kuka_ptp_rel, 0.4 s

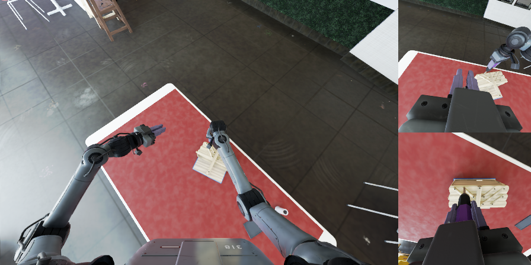R joints 13 -5 -20 76 12 -90 25, 485 -93 297, 0 0 -100, -28 -96 0, 32. L joints -4 45 -9 118 -43 -16 46, 481 190 504, 60 -60 -53, -71 -71 0, 13. Torso joints 778. Base. Head 0 69. Camera 216 0 1125, 36 0 -93, 0 -100 0

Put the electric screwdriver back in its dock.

R: PTP_REL {A1 0.41, A2 0.51, A3 -0.70, A4 3.41, A5 0.34, A6 -3.62, A7 0.24}
R: GRIP(21.5)
L: PTP_REL {A1 0.23, A2 -0.06, A3 -0.08, A4 -0.15, A5 -0.04, A6 0.01, A7 -0.03}
